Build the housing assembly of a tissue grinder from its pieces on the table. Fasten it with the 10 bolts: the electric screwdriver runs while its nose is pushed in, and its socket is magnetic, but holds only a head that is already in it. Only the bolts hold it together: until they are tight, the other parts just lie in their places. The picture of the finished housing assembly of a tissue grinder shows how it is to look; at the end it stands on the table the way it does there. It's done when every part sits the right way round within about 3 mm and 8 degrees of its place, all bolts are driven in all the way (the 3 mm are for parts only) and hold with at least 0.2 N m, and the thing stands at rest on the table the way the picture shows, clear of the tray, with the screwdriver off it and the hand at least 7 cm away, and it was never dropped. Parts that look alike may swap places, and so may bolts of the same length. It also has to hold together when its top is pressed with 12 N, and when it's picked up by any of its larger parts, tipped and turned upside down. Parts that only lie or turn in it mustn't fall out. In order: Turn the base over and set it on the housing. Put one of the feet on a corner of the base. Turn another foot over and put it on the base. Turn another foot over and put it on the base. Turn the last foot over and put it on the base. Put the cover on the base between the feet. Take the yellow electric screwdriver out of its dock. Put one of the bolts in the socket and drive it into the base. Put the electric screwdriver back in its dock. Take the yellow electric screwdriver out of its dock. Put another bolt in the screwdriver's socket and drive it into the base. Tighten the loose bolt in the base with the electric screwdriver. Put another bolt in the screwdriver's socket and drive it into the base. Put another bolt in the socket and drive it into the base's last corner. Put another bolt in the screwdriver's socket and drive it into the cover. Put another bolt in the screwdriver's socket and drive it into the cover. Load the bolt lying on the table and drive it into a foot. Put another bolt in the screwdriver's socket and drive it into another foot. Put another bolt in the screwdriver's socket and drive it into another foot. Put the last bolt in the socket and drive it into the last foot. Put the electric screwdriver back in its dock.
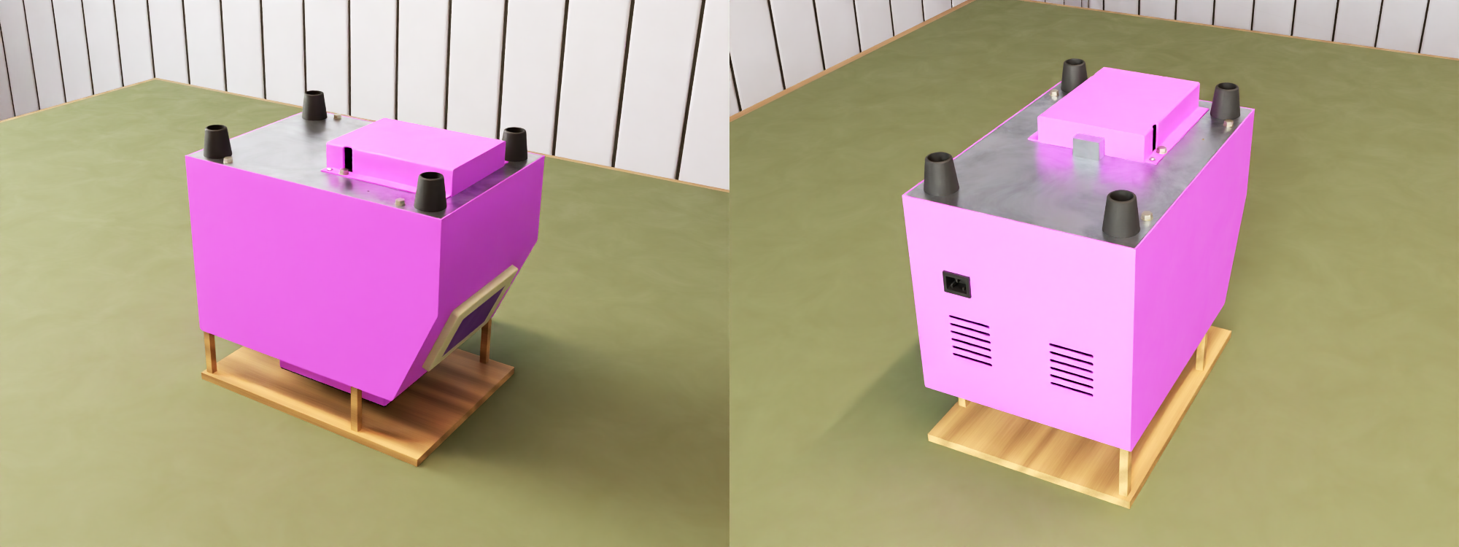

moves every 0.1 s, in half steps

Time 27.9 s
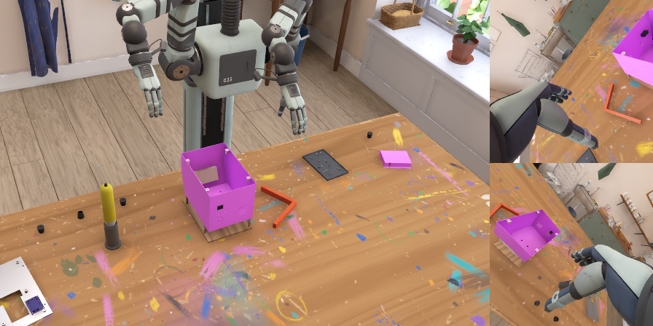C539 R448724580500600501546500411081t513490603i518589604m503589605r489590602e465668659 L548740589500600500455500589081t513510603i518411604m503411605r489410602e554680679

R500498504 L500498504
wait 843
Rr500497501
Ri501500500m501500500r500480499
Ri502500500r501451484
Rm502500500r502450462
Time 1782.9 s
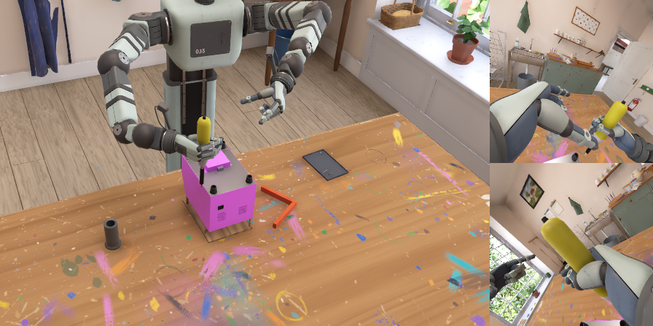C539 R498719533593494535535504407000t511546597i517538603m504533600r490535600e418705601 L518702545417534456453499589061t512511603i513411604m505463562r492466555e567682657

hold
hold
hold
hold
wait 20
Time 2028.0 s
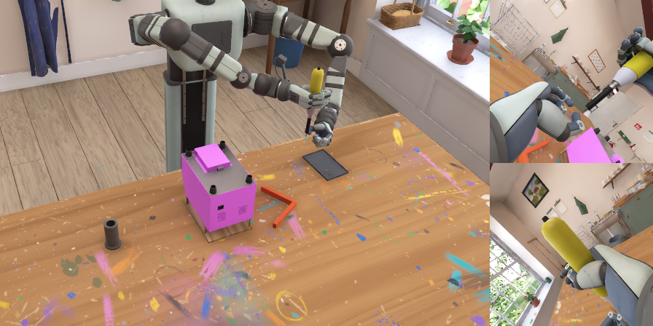C539 R575712590598496521521501402000t511547597i517538603m504532600r490536601e461684612 L566752591421479443442500581006t514474590i515447591m506464562r492466556e596722686

hold
hold
hold
hold
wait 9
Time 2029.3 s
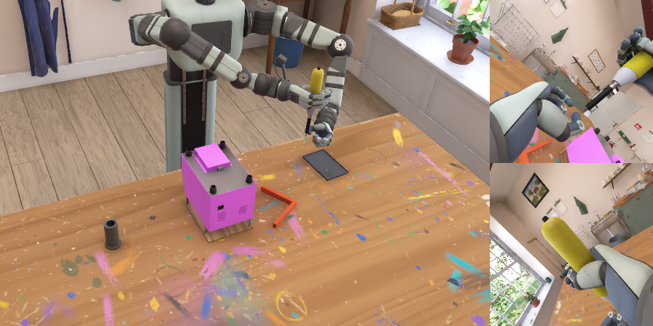C539 R575712590598496521521501402000t511547597i517538603m504532600r490536601e461684612 L566752591421479443442500581006t514474590i515447591m506464562r492466556e596722686

hold
hold
hold
hold
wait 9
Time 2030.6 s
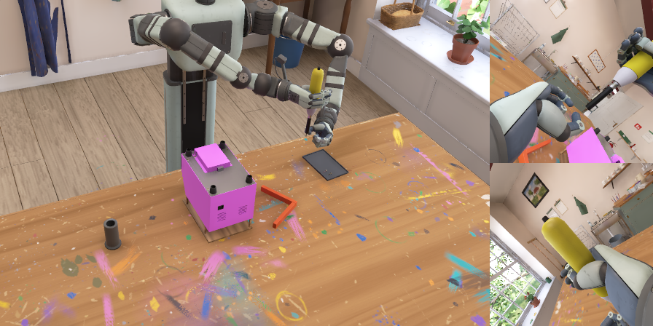C539 R575712590598496521521501402000t511547597i517538603m504532600r490536601e461684612 L566752591421479443442500581006t514474590i515447591m506464562r492466556e596722686

hold
hold
hold
hold
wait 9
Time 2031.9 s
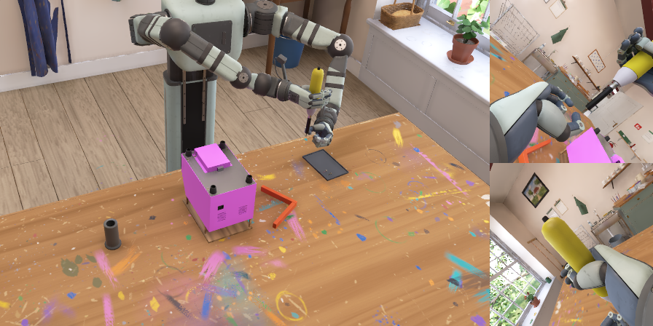C539 R575712590598496521521501402000t511547597i517538603m504532600r490536601e461684612 L566752591421479443442500581006t514474590i515447591m506464562r492466556e596722686

hold
hold
hold
hold
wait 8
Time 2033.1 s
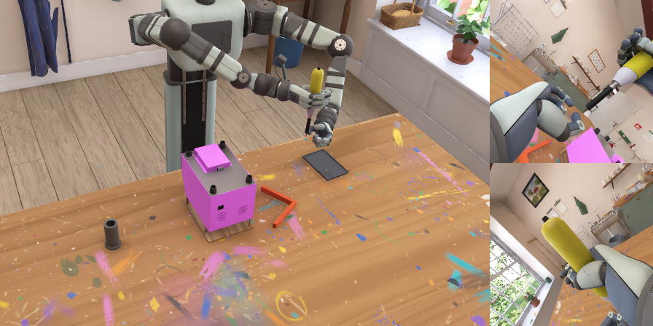C539 R575712590598496521521501402000t511547597i517538603m504532600r490536601e461684612 L566752591421479443442500581006t514474590i515447591m506464562r492466556e596722686

R494496499
R487498493
R474498485500498500500
R461498474
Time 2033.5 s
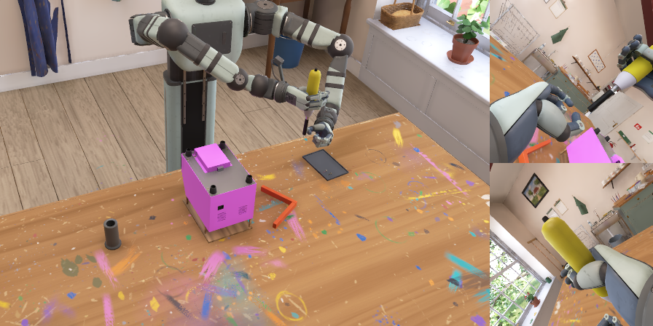C539 R571713588597496522522501402000t511547597i517538603m504532600r490536601e459684612 L566752591421478443442500581006t514474590i515447591m506464562r492466556e596722686

R450498463498496500500 L496496500
R443498456498494500500 L494494499
R437500453 L491488495502500496500
R437500453500494500500 L487474489505500493500
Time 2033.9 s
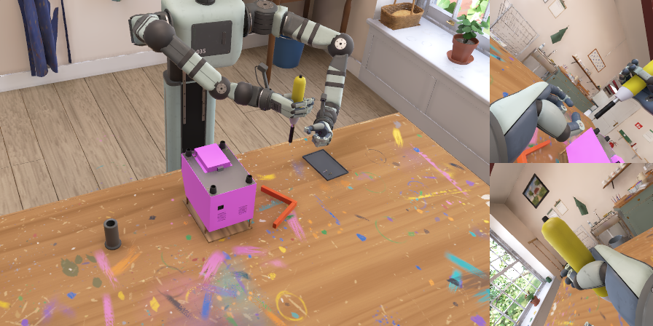C539 R559713578597496525525500403000t511547597i517538603m504532600r490536601e450684608 L565751589420481443442500581006t514474590i515447591m506464562r492466556e596721685

R437498455500494500500 L480458482507500489500
R437498455498494500500 L473442473508500485500
R437498455498494500500 L468432465512500483500
R437502453 L464426462514500482500
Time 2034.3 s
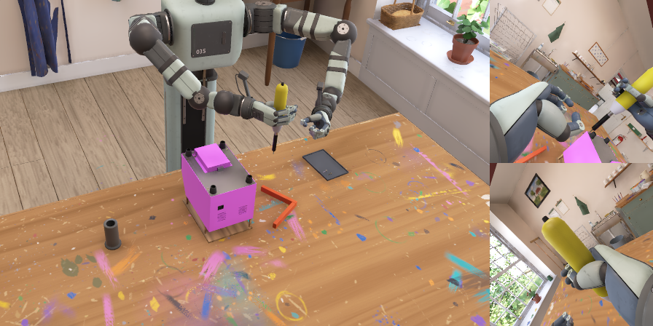C539 R546713567596495529529500404000t511547597i517538603m504532600r490536601e440685605 L560738583419493442442500581006t514474590i515447591m506464562r492466556e597709685

R439502452500496502500 L462424462514500480500e489432493
R439502454500494500500 L461424460514500480500
R439500454500494500500 L461422460514500480500
R437498453498494500500 L462422462512500481500
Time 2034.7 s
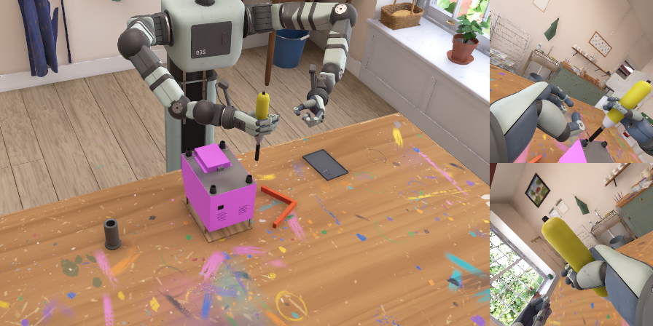C539 R533714556594495532533500405000t511547597i517538603m504532600r490536601e432689603 L552723573419511442442500581006t514474590i515447591m506464562r492466556e594693684

R441502456 L464424462512500481500
R450506463500496500500 L462424462514500480500
R463508474 L466428463514498482500
R476512484498498502500 L471438469512498485500
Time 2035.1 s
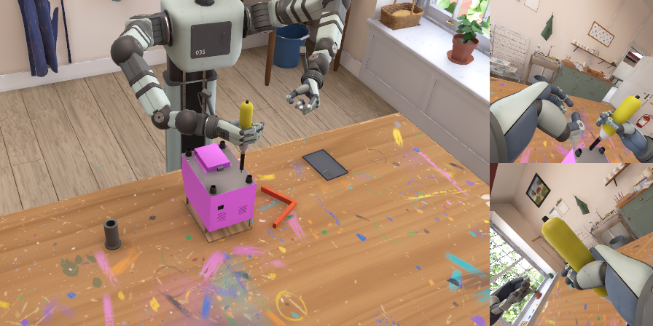C539 R524716549594495535535500406000t511547597i517538603m504532600r490536601e428694602 L545710566421525444442500581006t514474590i515447591m506464562r492466556e585678679

R489510495 L475450477509500487500
R496506500 L484466486505500491500
R500502502500500500500 L491478495
L498490500502500498500
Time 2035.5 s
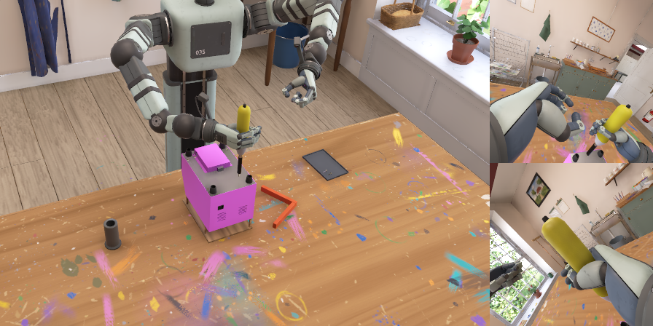C539 R523718548593495535535499406000t511547597i517538603m504532600r490536601e428697601 L542702562423533445442500581006t514474590i515447591m506464562r492466556e579672677

hold
hold
L498500504
hold
hold
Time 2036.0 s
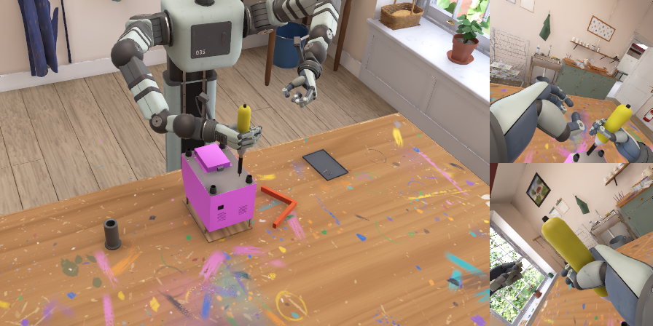C539 R523719548593495535535499406000t511547597i517538603m504532600r490536601e428697601 L542702561424534445442500581006t514474590i515447591m506464562r492466556e578672677

hold
Lt500500501i499499502
Lt500506507i498492509
Lt500518514i497478514
Lt501528512i499470510
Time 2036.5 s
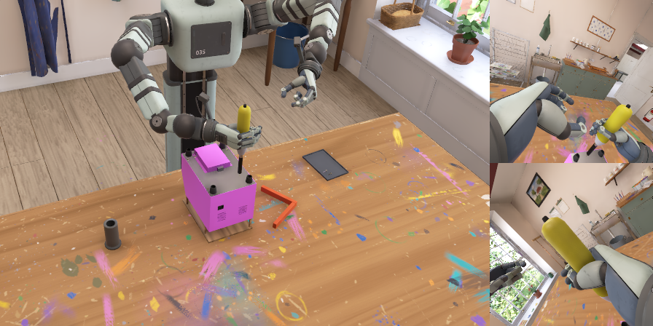C539 R523719548593495535535499406000t511547597i517538603m504532600r490536601e428697601 L542702561423534445442500581026t514486602i512430604m506464562r492466556e578672677

Lt499528505i501475502
Lt498519499i501487498
hold
Lt499504499
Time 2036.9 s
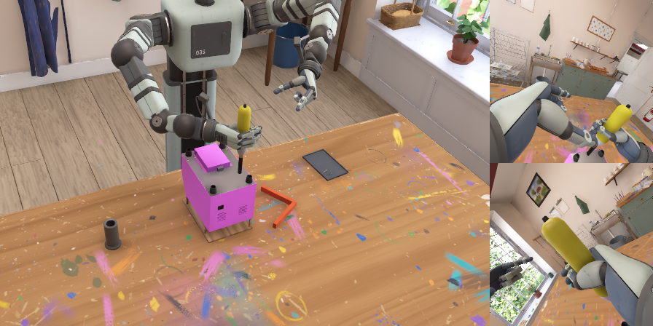C539 R523719548593495535535499406000t511547597i517538603m504532600r490536601e428697601 L542702561424534445442500581059t513511603i513414605m506464562r492466556e578672677

hold
hold
hold
hold
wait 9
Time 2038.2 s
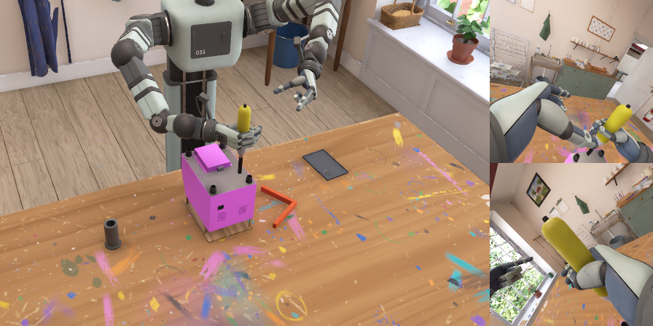C539 R523719548593495535535499406000t511547597i517538603m504532600r490536601e428697601 L542702561424534445442500581060t513511603i513413605m506464562r492466556e578672677

hold
hold
hold
hold
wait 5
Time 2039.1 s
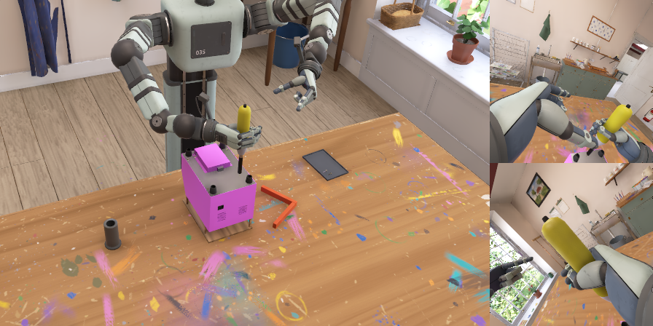C539 R523719548593495535535499406000t511547597i517538603m504532600r490536601e428697601 L542702561424534445442500581060t513511603i513413604m506464562r492466556e578672677

hold
hold
hold
hold
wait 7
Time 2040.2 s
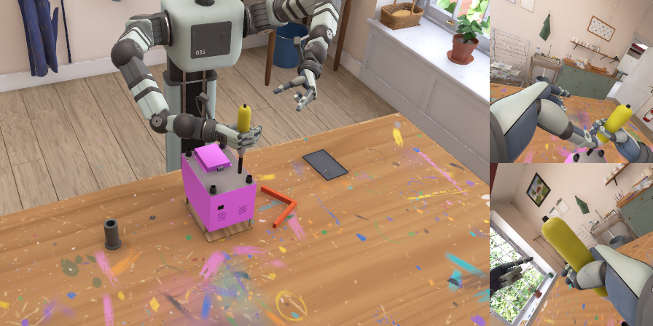C539 R523719548593495535535499406000t511547597i517538603m504532600r490536601e428697601 L542702561424534445442500581060t513511603i513413604m506464562r492466556e578672677

hold
hold
hold
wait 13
Ri498484491
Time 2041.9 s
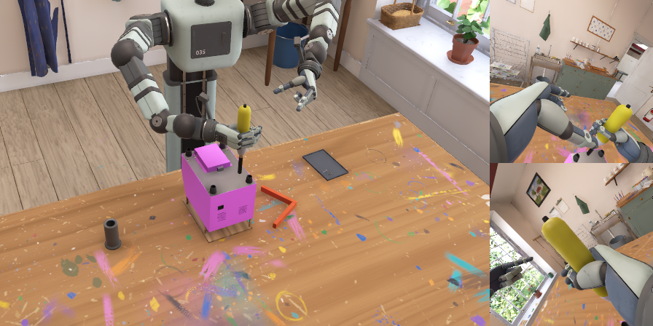C539 R523719548593495535535499406000t511547597i517537603m504532600r490536601e428697601 L542702561424534445442500581060t513511603i513413604m506464562r492466556e578672677

hold
hold
hold
hold
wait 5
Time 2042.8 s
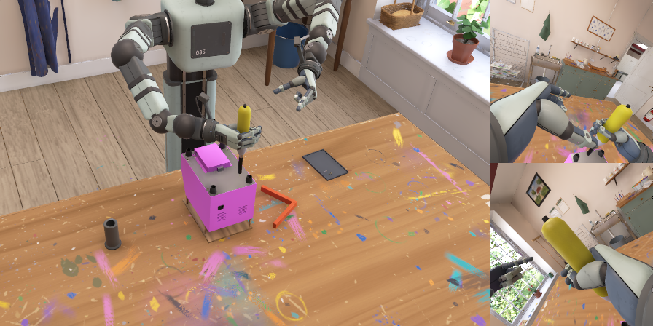C539 R523719548593495535535499406000t511547597i517537603m504532600r490536601e428697601 L542702561424534445442500581060t513511603i513413604m506464562r492466556e578672677

hold
hold
hold
hold
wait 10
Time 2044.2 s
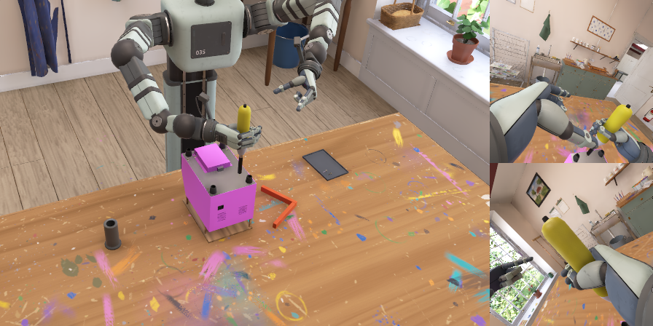C539 R523719548593495535535499406000t511547597i517537603m504532600r490536601e428697601 L542702561424534445442500581060t513511603i513413604m506464562r492466556e578672677

hold
hold
hold
R503498506
R511498509
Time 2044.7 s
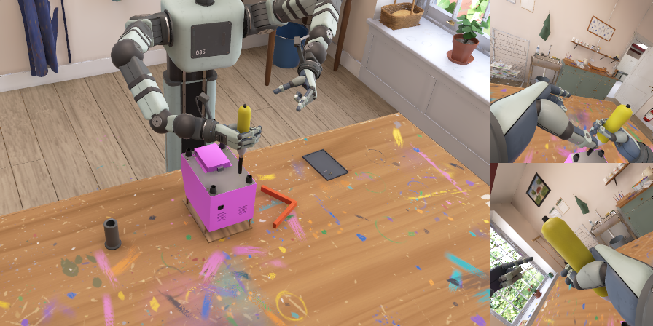C539 R523719548593495535535499406000t511547597i517537603m504532600r490536601e428697601 L542702561424534445442500581060t513511603i513413604m506464562r492466556e578672677

R519498510
R525498511
R525502511
R523504512
